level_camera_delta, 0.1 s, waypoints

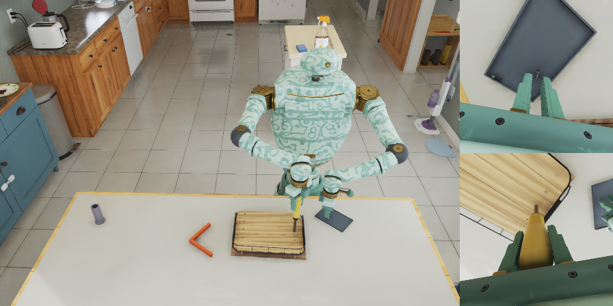R 235 1103 1087, 0 100 -1, 75 0 66, 34. L 402 1270 1193, 0 100 -1, -36 0 -93, 14. Base. Camera 1305, -2 60 80, 100 4 0

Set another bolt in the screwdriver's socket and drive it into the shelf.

R500505500501501501466 L497499501500501500495 B500500500
